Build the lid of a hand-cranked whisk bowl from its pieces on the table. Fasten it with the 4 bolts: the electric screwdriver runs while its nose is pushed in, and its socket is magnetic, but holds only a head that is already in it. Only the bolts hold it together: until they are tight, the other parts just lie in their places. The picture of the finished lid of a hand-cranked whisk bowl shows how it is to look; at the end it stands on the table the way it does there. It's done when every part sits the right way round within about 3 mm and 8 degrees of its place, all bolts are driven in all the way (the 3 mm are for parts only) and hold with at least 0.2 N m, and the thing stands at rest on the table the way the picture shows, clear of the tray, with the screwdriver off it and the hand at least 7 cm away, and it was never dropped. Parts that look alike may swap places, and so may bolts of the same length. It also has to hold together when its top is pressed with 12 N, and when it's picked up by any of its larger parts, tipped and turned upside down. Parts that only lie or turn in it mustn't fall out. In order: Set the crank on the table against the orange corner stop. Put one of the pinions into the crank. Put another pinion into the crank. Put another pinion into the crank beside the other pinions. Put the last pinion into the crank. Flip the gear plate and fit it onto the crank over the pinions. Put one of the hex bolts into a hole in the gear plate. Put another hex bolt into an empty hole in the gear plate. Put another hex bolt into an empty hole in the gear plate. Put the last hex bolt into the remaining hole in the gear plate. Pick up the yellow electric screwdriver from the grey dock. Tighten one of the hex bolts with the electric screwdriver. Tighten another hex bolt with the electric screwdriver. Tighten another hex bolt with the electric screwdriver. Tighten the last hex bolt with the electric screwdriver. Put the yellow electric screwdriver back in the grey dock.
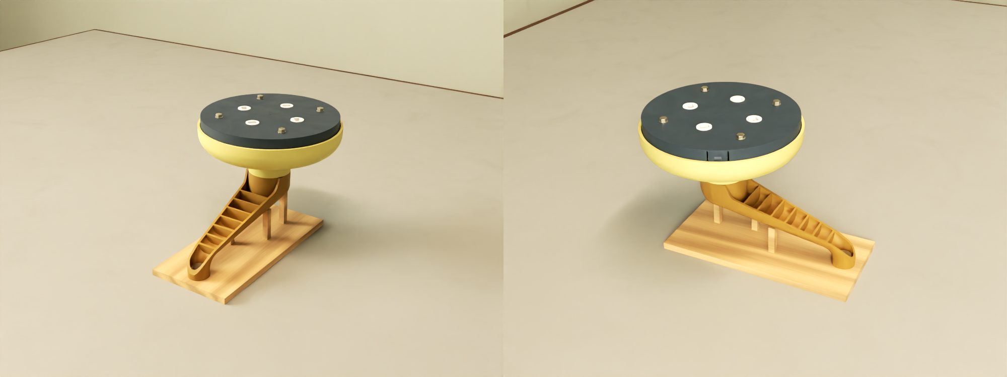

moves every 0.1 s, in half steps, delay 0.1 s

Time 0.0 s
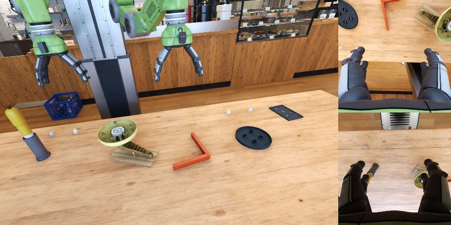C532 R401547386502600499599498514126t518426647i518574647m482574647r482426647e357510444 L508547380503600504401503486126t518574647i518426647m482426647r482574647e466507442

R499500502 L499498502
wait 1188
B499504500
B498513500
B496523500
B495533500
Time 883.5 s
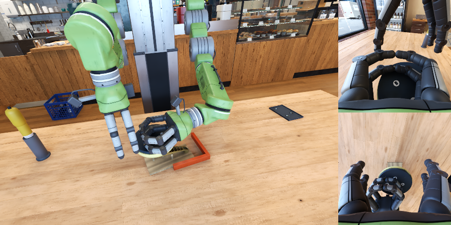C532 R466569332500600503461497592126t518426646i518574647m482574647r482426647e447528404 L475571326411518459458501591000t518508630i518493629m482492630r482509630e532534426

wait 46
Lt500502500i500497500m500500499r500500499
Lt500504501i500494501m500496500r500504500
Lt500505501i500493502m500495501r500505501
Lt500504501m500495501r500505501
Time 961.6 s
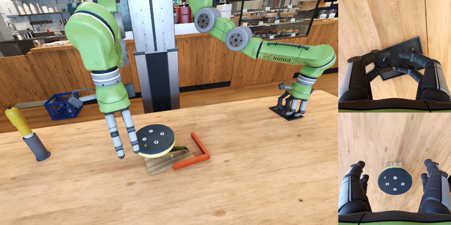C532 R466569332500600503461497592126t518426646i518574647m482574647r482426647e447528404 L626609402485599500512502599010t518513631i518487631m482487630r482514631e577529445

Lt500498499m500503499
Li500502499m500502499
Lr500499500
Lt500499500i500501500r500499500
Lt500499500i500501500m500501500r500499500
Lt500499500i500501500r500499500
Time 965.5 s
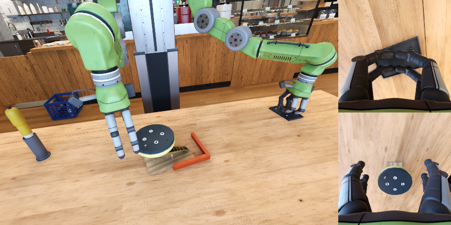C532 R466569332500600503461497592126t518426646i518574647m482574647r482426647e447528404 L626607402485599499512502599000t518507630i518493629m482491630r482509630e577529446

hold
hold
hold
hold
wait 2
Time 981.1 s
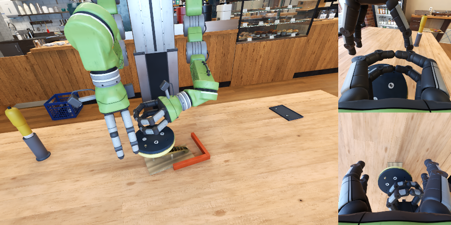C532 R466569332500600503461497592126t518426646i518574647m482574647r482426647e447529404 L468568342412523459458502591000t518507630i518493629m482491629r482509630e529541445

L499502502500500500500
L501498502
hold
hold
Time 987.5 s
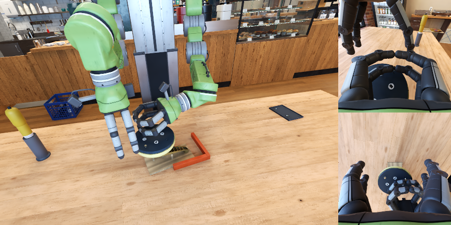C532 R466569332500600503461497592126t518426646i518574647m482574647r482426647e447528404 L468568342412523459458502591000t518507630i518493629m482491629r482509630e529541445

L502504501
L502506501497500505500
L502506501497500505500
hold
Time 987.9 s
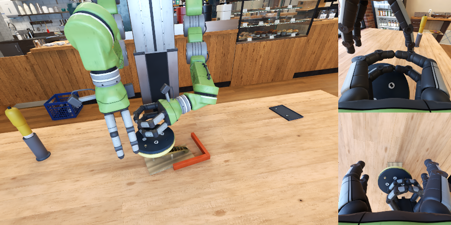C532 R466569332500600503461497592126t518426646i518574647m482574647r482426647e447528404 L468569342411520459458502591000t518507630i518493629m482491629r482509630e530542444

L501498502499500502500
hold
L501500502500500500500
hold
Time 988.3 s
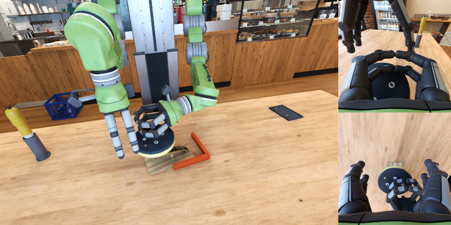C532 R466569332500600503461497592126t518426646i518574647m482574647r482426647e447528404 L468569342411519459458502591000t518507630i518493629m482491629r482509630e530542444

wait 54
L501498504
hold
hold
hold
hold
hold
hold
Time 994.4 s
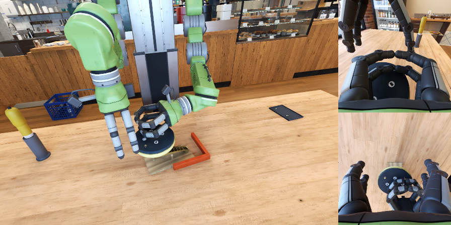C532 R466569332500600503461497592126t518426646i518574647m482574647r482426647e447528404 L469569342411519459458502591000t518507630i518493629m482491629r482509630e530542444

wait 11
L499500502
L499504502
L501504502
hold
hold
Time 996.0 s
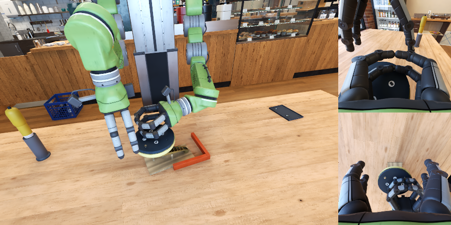C532 R466569332500600503461497592126t518426646i518574647m482574647r482426647e447528404 L469570342411519459458502591000t518507630i518493629m482491629r482509630e530542444

hold
hold
hold
hold
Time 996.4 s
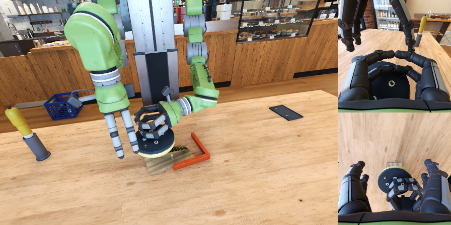C532 R466569332500600503461497592126t518426646i518574647m482574647r482426647e447528404 L469570342411519459458502591000t518507630i518493629m482491629r482509630e530542444

hold
hold
hold
hold
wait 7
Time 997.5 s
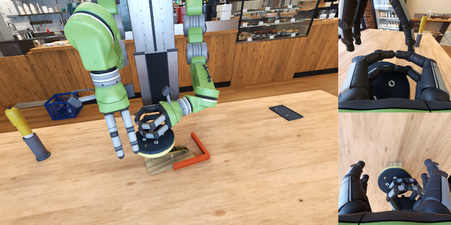C532 R466569332500600503461497592126t518426646i518574647m482574647r482426647e447528404 L469570342411519459458502591000t518507630i518493629m482491629r482509630e530542444

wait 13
L499502502
hold
hold
hold
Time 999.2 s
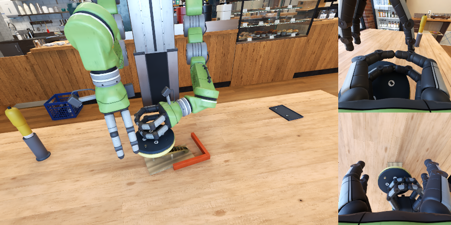C532 R466569332500600503461497592126t518426646i518574647m482574647r482426647e447528404 L468571342411519459458502591000t518507630i518493629m482491629r482509630e530542444

hold
hold
hold
hold
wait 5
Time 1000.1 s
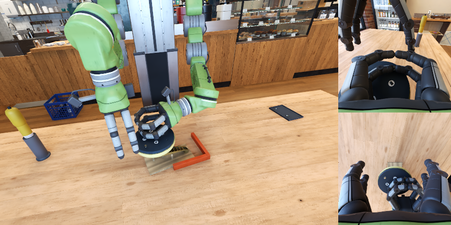C532 R466569332500600503461497592126t518426646i518574647m482574647r482426647e447528404 L468571342411519459458502591000t518507630i518493629m482491629r482509630e530542444

hold
hold
hold
hold
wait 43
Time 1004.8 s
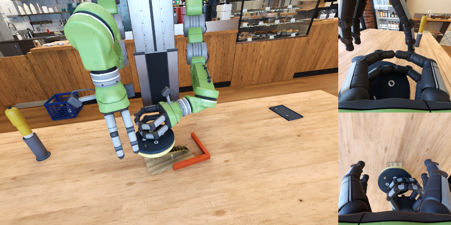C532 R466569332500600503461497592126t518426646i518574647m482574647r482426647e447528404 L468571342411519459458502591000t518507630i518493629m482491629r482509630e530542444

Lt500502500i500498501m500499500r500500499
Lt500505501i500495502m500497501r500503501
Lt500506501i500494501m500495501r500505501
Li500495501
hold
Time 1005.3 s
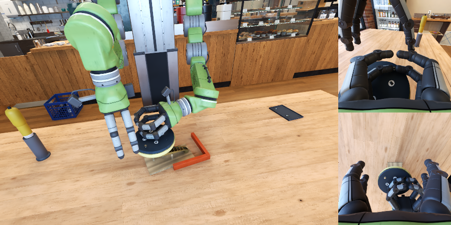C532 R466569332500600503461497592126t518426646i518574647m482574647r482426647e447528404 L468571342411519459458502591009t518513631i518488630m482488630r482512630e530542444

hold
hold
hold
hold
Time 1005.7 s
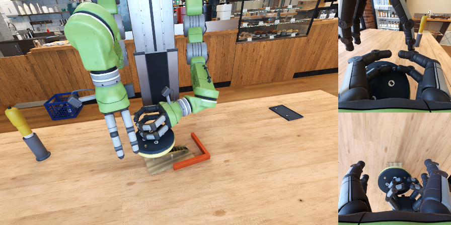C532 R466569332500600503461497592126t518426646i518574647m482574647r482426647e447528404 L468571342411519459458502591012t518514631i518486631m482486631r482514631e530542444

hold
hold
hold
hold
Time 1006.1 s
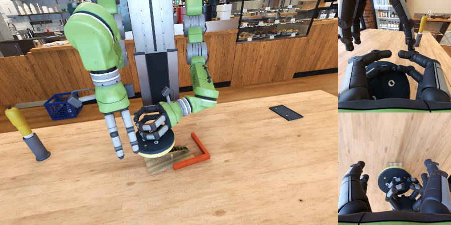C532 R466569332500600503461497592126t518426646i518574647m482574647r482426647e447528404 L468571342411519459458502591012t518514631i518486631m482486631r482514631e530542444

hold
hold
hold
hold
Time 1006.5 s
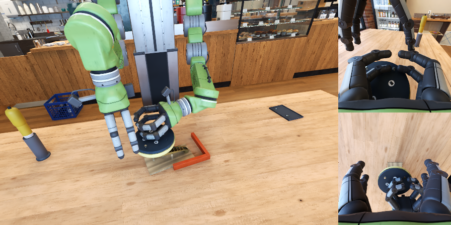C532 R466569332500600503461497592126t518426646i518574647m482574647r482426647e447528404 L468571342411519459458502591012t518514631i518486631m482486631r482514631e530542444

hold
hold
hold
hold
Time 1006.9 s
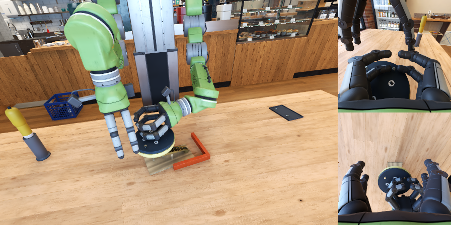C532 R466569332500600503461497592126t518426646i518574647m482574647r482426647e447528404 L468571342411519459458502591012t518514631i518486631m482486631r482514631e530542444

hold
hold
hold
hold
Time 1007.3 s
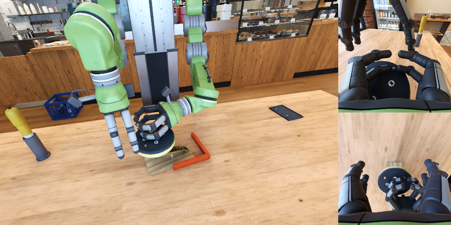C532 R466569332500600503461497592126t518426646i518574647m482574647r482426647e447528404 L468571342411519459458502591012t518514631i518486631m482486631r482514631e530542444

hold
hold
hold
hold
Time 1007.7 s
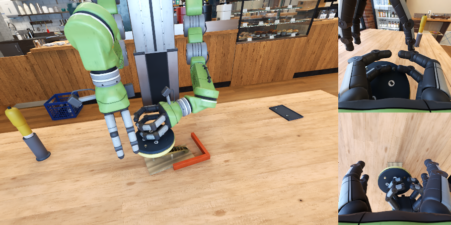C532 R466569332500600503461497592126t518426646i518574647m482574647r482426647e447528404 L468571342411519459458502591012t518514631i518486631m482486631r482514631e530542444

hold
hold
hold
hold
